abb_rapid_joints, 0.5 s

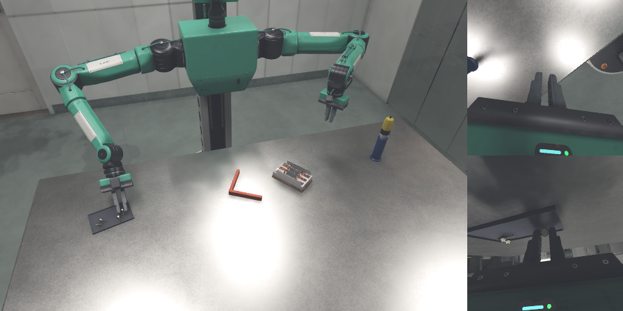R joints 73 81 -101 105 -143 25 55, 605 -497 24, 73 5 -68, -8 100 0, 14. L joints 82 81 -81 125 90 -92 -11, 434 400 153, 0 0 -100, -81 -58 0, 11. Torso joints 561. Base. Camera 1457 -287 943, -74 19 -65, 25 97 -1
T_ROB_R: MoveAbsJ [72.8,80.9,-100.8,105.4,-142.8,25.3,55.0], vmax, fine, tool0;
T_ROB_R: g_MoveTo 13.6;
T_ROB_L: MoveAbsJ [81.6,81.1,-80.6,125.0,89.6,-91.7,-10.8], vmax, fine, tool0;
T_ROB_L: g_MoveTo 10.7;
Set_torso [560.6];
Set_base [0.0,0.0,0.0];

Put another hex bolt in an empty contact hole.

T_ROB_R: MoveAbsJ [76.7,78.0,-98.7,110.5,-132.0,36.2,54.4], vmax, fine, tool0;
T_ROB_R: g_MoveTo 8.8;
